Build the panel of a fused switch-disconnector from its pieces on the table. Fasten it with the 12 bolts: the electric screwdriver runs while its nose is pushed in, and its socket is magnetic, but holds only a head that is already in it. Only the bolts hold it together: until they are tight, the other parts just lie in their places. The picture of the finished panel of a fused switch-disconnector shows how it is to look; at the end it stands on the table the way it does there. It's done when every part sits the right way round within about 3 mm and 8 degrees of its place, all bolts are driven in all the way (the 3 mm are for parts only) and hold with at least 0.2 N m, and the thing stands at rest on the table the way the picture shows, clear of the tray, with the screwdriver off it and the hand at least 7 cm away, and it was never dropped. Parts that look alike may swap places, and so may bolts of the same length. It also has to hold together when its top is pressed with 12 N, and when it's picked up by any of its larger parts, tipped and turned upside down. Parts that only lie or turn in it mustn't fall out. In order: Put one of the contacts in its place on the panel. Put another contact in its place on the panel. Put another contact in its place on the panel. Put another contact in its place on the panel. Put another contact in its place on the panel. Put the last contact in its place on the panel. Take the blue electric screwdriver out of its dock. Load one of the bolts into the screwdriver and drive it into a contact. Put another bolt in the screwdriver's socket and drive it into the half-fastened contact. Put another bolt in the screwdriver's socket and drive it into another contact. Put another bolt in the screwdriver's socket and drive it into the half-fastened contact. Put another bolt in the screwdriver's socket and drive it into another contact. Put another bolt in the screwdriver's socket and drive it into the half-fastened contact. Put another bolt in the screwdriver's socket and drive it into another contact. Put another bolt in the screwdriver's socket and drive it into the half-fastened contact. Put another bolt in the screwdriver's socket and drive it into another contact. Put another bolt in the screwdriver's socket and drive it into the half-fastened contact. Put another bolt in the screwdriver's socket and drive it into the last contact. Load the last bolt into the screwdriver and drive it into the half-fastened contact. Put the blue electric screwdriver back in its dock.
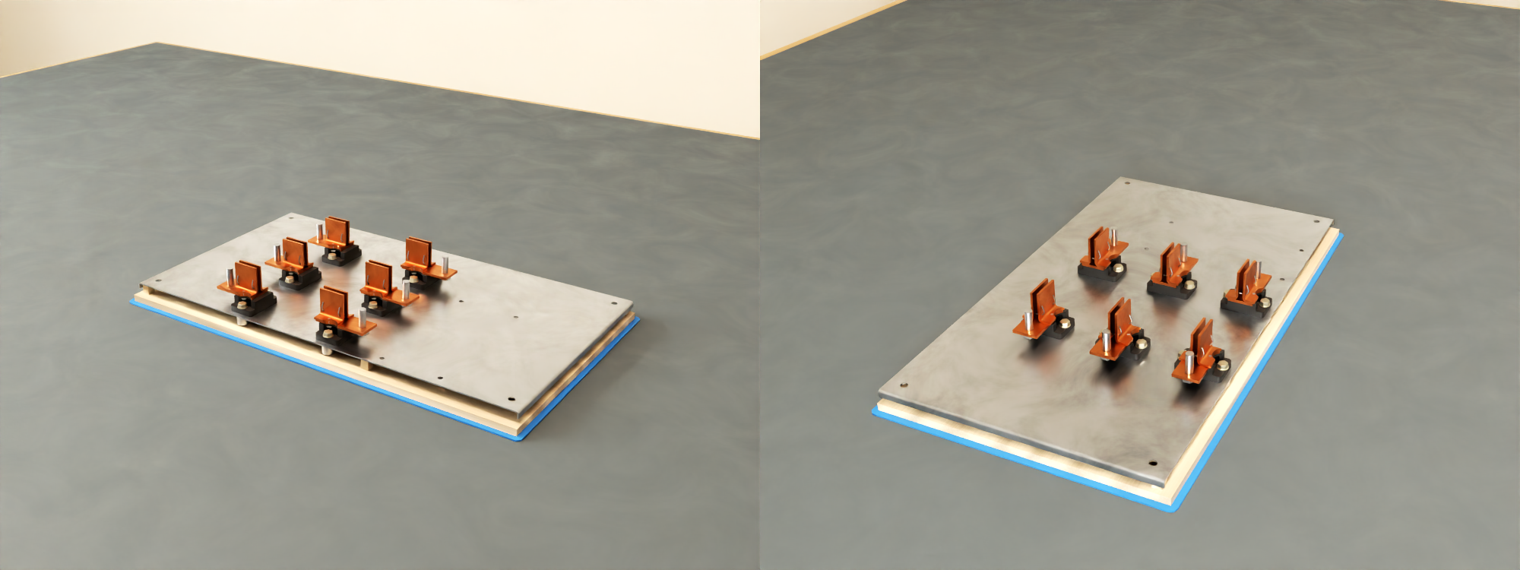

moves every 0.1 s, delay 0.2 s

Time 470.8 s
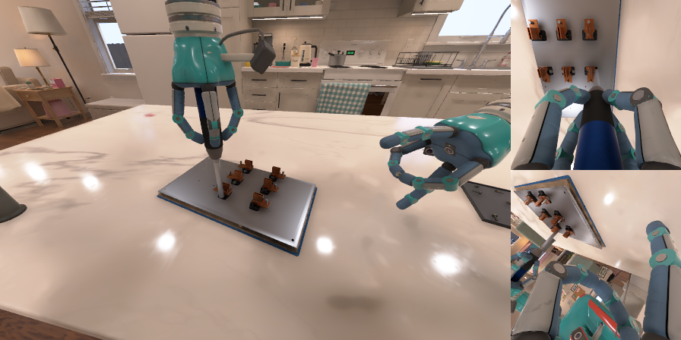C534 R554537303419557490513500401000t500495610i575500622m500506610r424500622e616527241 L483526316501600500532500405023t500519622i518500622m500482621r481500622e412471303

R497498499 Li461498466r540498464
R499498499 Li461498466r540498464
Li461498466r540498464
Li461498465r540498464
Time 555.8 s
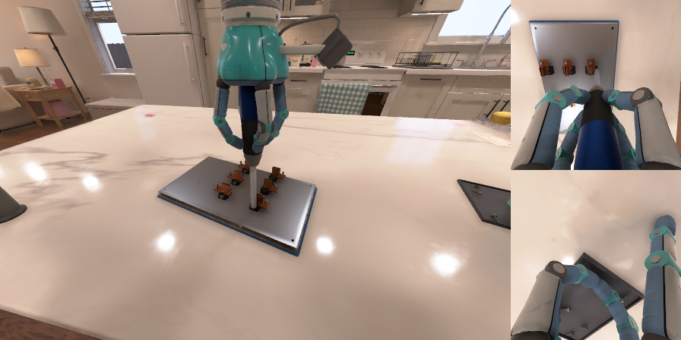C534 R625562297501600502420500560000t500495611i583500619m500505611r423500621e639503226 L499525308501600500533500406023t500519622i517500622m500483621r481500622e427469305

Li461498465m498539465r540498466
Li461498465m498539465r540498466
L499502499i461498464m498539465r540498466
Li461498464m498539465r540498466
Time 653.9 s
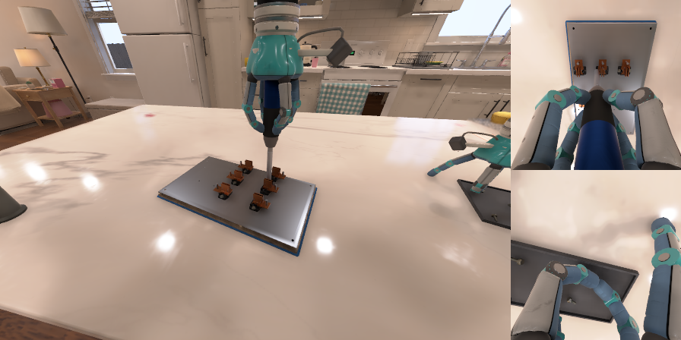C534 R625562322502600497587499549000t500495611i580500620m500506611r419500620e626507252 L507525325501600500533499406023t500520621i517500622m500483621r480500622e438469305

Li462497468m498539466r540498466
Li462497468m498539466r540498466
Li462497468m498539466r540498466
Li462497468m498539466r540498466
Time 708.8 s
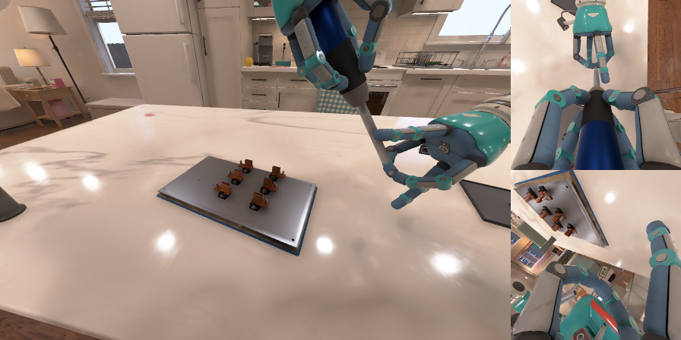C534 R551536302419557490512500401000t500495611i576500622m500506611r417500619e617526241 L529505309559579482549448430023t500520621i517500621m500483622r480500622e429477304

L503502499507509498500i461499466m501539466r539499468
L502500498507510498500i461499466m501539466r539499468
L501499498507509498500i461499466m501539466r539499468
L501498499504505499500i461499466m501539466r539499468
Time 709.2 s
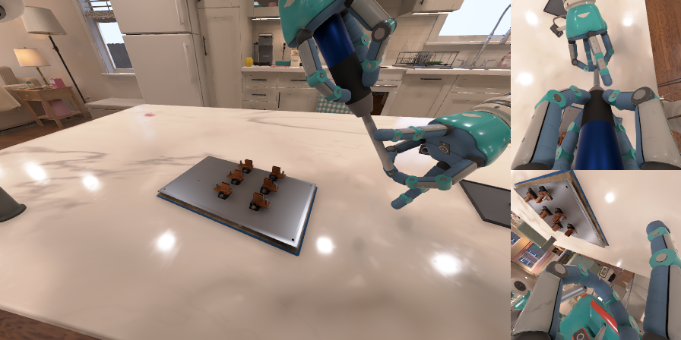C534 R551536302419557490512500401000t500495611i576500622m500506611r417500619e617526241 L530507308558579482537454419023t500520621i517500621m500483622r480500622e430478304

L501499499i461499466m501539466r539498468
L501499499i461499466m501539466r539498468
Li461499466m501539466r539498468
L500498498i461498466m501539466r539498468
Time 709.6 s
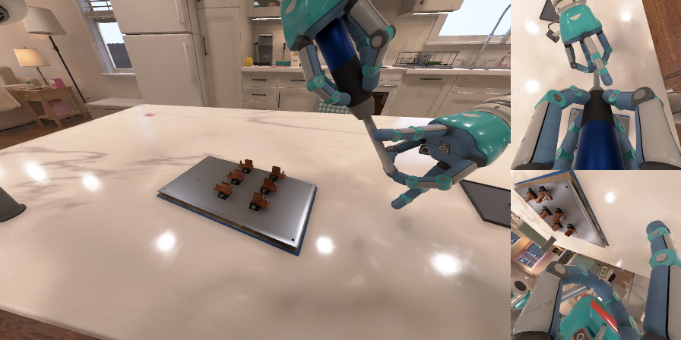C534 R551536302419557490512500401000t500495611i576500622m500506611r417500619e617526241 L531508308558579482531458415023t500520621i517500621m500483622r480500622e431479304

R500497499 Li461498466m501539466r539498468
L500498498i461498466m501539466r539498468
L500498498i461498466m501539466r539498468
R500498499 Li461498466m501539466r539498468
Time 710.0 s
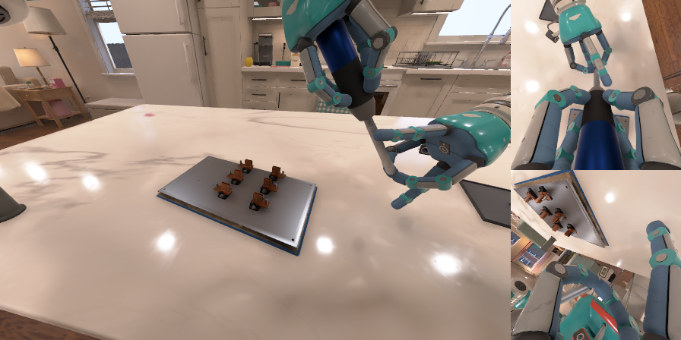C534 R551536302419557490512500401000t500495611i576500622m500506611r417500619e617526241 L531508308558579482531458415023t500520621i517500621m500483622r480500622e431479304

L500498498i461498466m501539466r539498468
Li461498466m501539466r539498468
Lt500473482i461498466m501539467r539498468
L500498499498498501500i461498466m501539467r539498468
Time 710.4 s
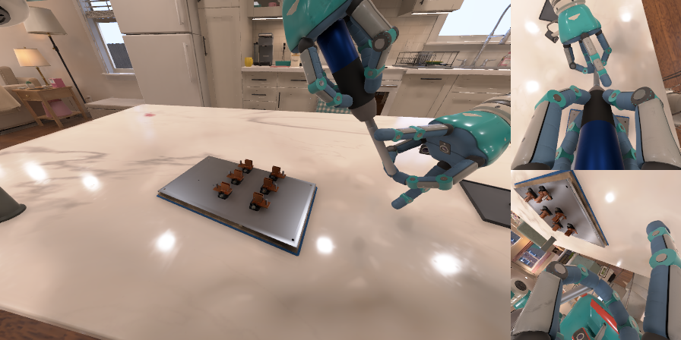C534 R551536302419557490512500401000t500495611i576500622m500506611r417500619e617526241 L531508308558579482532458415023t500520621i517500621m500483622r480500622e431479304

L500499499497496501500i461498466m501539466r539498468
L500499499501502500500i461498466m501539466r539498468
L501498499506508498500i461498466m501539466r539498468
L501498499502502500500i461498466m501539466r539498468
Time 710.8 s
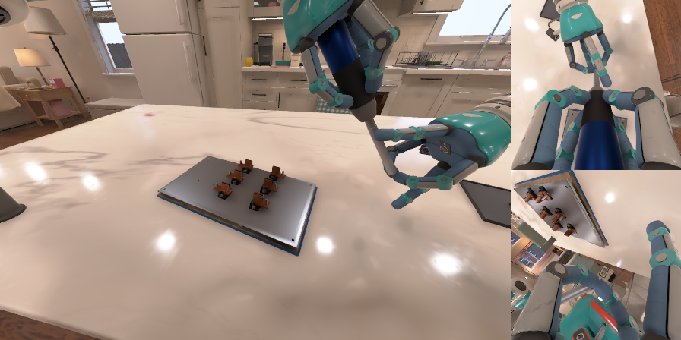C534 R552536302419557490512500401000t500495611i576500622m500506611r417500619e617526241 L531508308558579482533457416023t500520621i517500621m500483622r481500622e431479304

L501499500494492502500i461498466m501539466r539498468
L500499500490486503500i461498466m501539466r539498468
L500499500489485503500i461498467m501539467r539498469
L500499500489485503500i461498466m501539467r539498468
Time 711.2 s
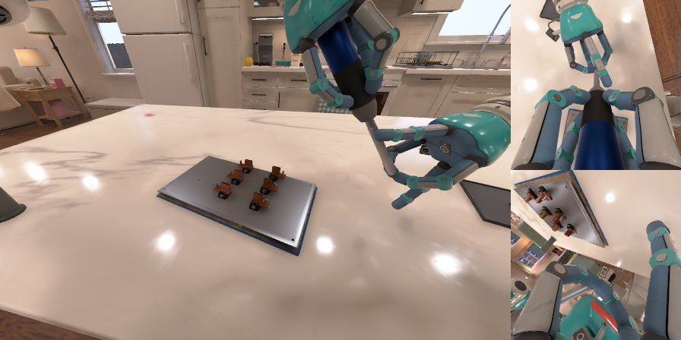C534 R552536302419557490512500401000t500495611i576500622m500506611r417500619e617526241 L532508308558579482539453421023t500520621i517500621m500483622r480500622e431479304

L500499499490486503500i461498466m501539467r539498468
L500498499494491502500i461498466m501539467r539498468
L500498499498497501500i461498466m501539467r539498468
Li461498466m501539466r539498468
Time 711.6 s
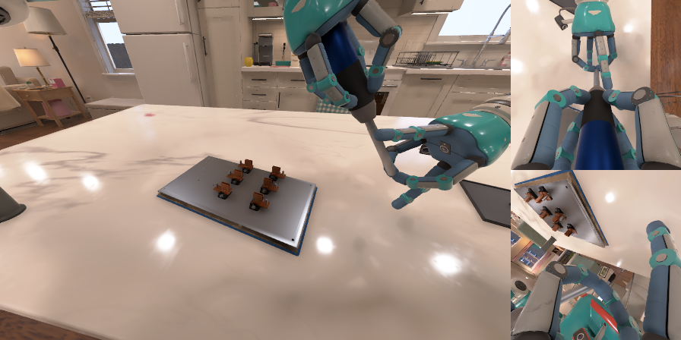C534 R552536302419557490512500401000t500495611i576500622m500506611r417500619e617526241 L532508308559579482554445436023t500520621i517500621m500483622r480500622e431479304

Li461498466m501539467r539498468
Li461498466m501539467r539498468
Li461498466m501539467r539498468
Li461498466m501539467r539498468
Li461498466m501539467r539498468
Li461498466m501539467r539498468
Li461498466m501539467r539498468
Li461498466m501539467r539498468
Li461498466m501539466r539498468
Li461498466m501539466r539498468
Li461498466m501539466r539498468
Rt500504497m500492494r499500499 Li461498466m501539467r539498468
Rt500501499m500497498r499500500 Li461498466m501539466r539498468
Rt500499500m500501500 Li461498466m501539466r539498468
Rt500498500m500502500r499500499 Li461498466m501539466r539498468
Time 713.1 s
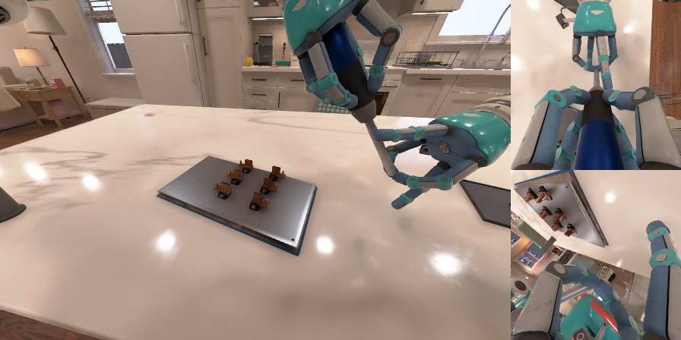C534 R552536302419557490512500401000t500495611i576500622m500506611r418500619e617526241 L532509308558579482555445436023t500520621i517500621m500483622r480500622e431479304

Rt500496500m500504500 Li461498466m501539466r539498468
Rt500495500m500504500r501500501 Li461498466m501539466r539498468
Rt500492500i509500495m500506500r494500496 Li461498466m501539466r539498468
Rt500493500i512500494r491500493 Li461498466m501539466r539498468
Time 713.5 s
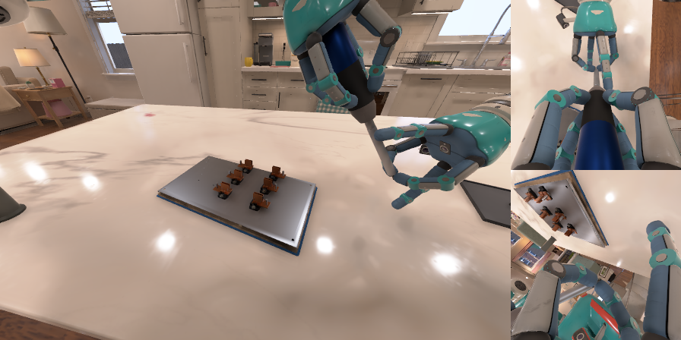C534 R552536302419557490512500401004t500491611i576500622m500509611r417500619e617526241 L532509308558579482555445436023t500520621i517500621m500483622r480500622e431479304

R500499499t500497500i512500493r494500496 Li461498466m501539466r539498468
Ri511500492r491500493 Li461498466m501539466r539498468
Ri505500496 Li461498466m501539466r539498468
Rt500501500i505500496r494500495 Li461498466m501539466r539498468
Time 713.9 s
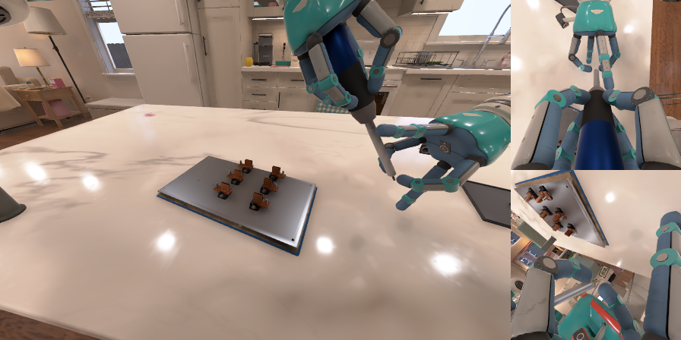C534 R551536302419557490512500401014t500486611i588500615m500514611r408500613e617526241 L532509308558579482555445436023t500520621i517500621m500483622r480500622e431479304

R500498499i505500496 Li461498466m501539466r539498468
R503496499r498500498 Li461498466m501539466r539498468
R507493498i506500495m500499500 L499496500i461498466m501539466r539498468
R513490497i506500495 L497494500i461498466m501539466r539498468
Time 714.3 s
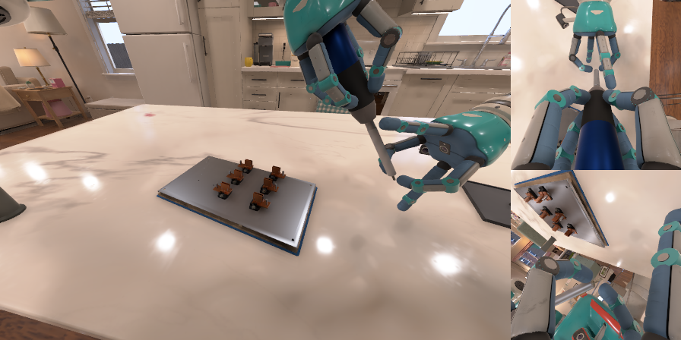C534 R552536302419557490512500401014t500486611i591500613m500514611r405500609e617526241 L532509308558579482555445436023t500520621i517500621m500483622r480500622e431479304

R519488497i503500497r498500498 L495491502i461498466m501539466r539498468
R527489498i502500498 L491487508i461498466m501539466r539498468
R534492500 L487485515502501502500i461498466m501539466r539498468
R539498503500500497500 L483488521505505506500i461498466m502539466r539498468
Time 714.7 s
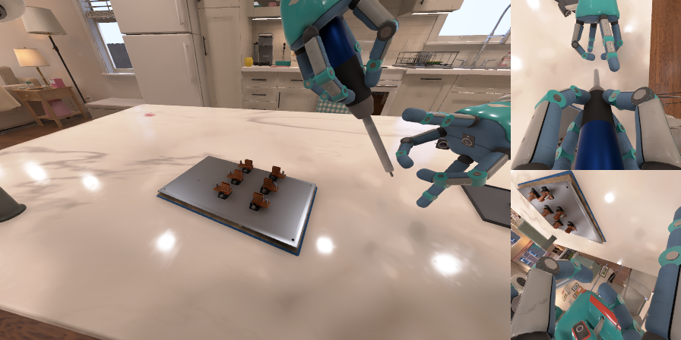C534 R560532301419557490512500401013t500486611i595500610m500513611r406500610e621523239 L530506310558579482555445436023t500520621i517500621m500483622r480500622e429477304

R543504506499501493500 L481493525508509511500i461498466m502539466r539498468
R545507507498504486500 L480501525512513517500i461498466m502539466r539498468
R546507507498506478500 L480507522514516521500i461498466m502539466r539498468
R546507507498507472500 L480511520514519524500i461498466m502539466r539498468
